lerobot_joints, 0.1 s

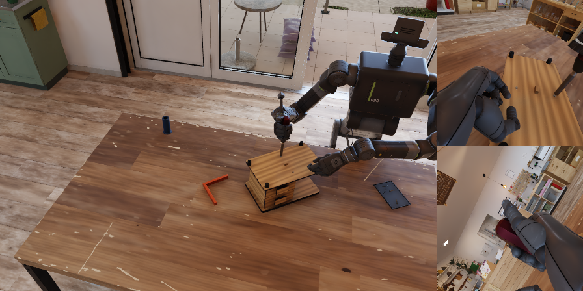R joints -5 28 34 122 89 -30 54, 443 -379 1121, 60 75 28, 76 -64 8, 0, tips 67 96 77, 21 34 81, 5 28 68, -11 27 63, -27 38 72. L joints 77 -3 -82 72 74 -36 59, 462 -286 969, -36 -65 -67, -87 49 0, 6, tips 17 -32 106, 18 -62 108, 6 -44 74, -10 -41 65, -21 -39 59. Torso joints 283. Base. Camera 1574 -375 2065, -70 -20 -69, -27 96 -1
{"right_j1.pos": -4.8, "right_j2.pos": 28.3, "right_j3.pos": 33.9, "right_j4.pos": 121.9, "right_j5.pos": 88.5, "right_j6.pos": -29.6, "right_j7.pos": 53.7, "right_grip.pos": 0, "right_thumb_x.pos": 67.1, "right_thumb_y.pos": 95.8, "right_thumb_z.pos": 77.1, "right_index_x.pos": 20.7, "right_index_y.pos": 33.6, "right_index_z.pos": 81.4, "right_middle_x.pos": 5.1, "right_middle_y.pos": 27.9, "right_middle_z.pos": 67.9, "right_ring_x.pos": -11.3, "right_ring_y.pos": 26.8, "right_ring_z.pos": 63.1, "right_little_x.pos": -27.1, "right_little_y.pos": 37.6, "right_little_z.pos": 71.8, "left_j1.pos": 77.2, "left_j2.pos": -2.9, "left_j3.pos": -81.6, "left_j4.pos": 71.7, "left_j5.pos": 74.1, "left_j6.pos": -35.7, "left_j7.pos": 59.3, "left_grip.pos": 6, "left_thumb_x.pos": 17.1, "left_thumb_y.pos": -32.3, "left_thumb_z.pos": 106.1, "left_index_x.pos": 18.0, "left_index_y.pos": -62.3, "left_index_z.pos": 107.8, "left_middle_x.pos": 6.0, "left_middle_y.pos": -43.8, "left_middle_z.pos": 73.8, "left_ring_x.pos": -9.6, "left_ring_y.pos": -40.7, "left_ring_z.pos": 65.5, "left_little_x.pos": -21.2, "left_little_y.pos": -38.5, "left_little_z.pos": 59.5, "t1.pos": 283.0, "forward.pos": 0.0, "left.pos": 0.0, "turn_left.pos": 0.0}

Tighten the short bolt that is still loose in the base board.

{"right_j1.pos": -3.4, "right_j2.pos": 32.0, "right_j3.pos": 34.5, "right_j4.pos": 124.0, "right_j5.pos": 81.8, "right_j6.pos": -30.3, "right_j7.pos": 64.2, "right_grip.pos": 0, "right_thumb_x.pos": 64.4, "right_thumb_y.pos": 95.2, "right_thumb_z.pos": 80.3, "right_index_x.pos": 21.0, "right_index_y.pos": 33.0, "right_index_z.pos": 75.4, "right_middle_x.pos": 5.5, "right_middle_y.pos": 29.6, "right_middle_z.pos": 61.2, "right_ring_x.pos": -11.6, "right_ring_y.pos": 28.7, "right_ring_z.pos": 57.2, "right_little_x.pos": -27.2, "right_little_y.pos": 38.2, "right_little_z.pos": 69.1, "left_j1.pos": 77.2, "left_j2.pos": -2.8, "left_j3.pos": -81.6, "left_j4.pos": 71.7, "left_j5.pos": 74.1, "left_j6.pos": -35.7, "left_j7.pos": 59.3, "left_grip.pos": 6, "left_thumb_x.pos": 17.1, "left_thumb_y.pos": -32.3, "left_thumb_z.pos": 106.2, "left_index_x.pos": 18.0, "left_index_y.pos": -61.9, "left_index_z.pos": 107.7, "left_middle_x.pos": 6.2, "left_middle_y.pos": -43.2, "left_middle_z.pos": 73.1, "left_ring_x.pos": -9.6, "left_ring_y.pos": -40.7, "left_ring_z.pos": 65.6, "left_little_x.pos": -20.8, "left_little_y.pos": -38.7, "left_little_z.pos": 58.9, "t1.pos": 283.2, "forward.pos": 0.0, "left.pos": 0.0, "turn_left.pos": 0.0}
